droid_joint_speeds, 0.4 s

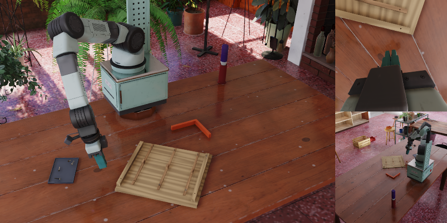R joints 67 62 36 97 -31 37 -88, 394 -320 71, 9 22 -97, 93 -37 0, 6. Camera 1553 -698 1068, -73 42 -54, 48 88 2

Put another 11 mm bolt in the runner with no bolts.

[-0.95, -0.22, -0.65, 0.05, -0.14, -0.20, 1.08, 1.00]
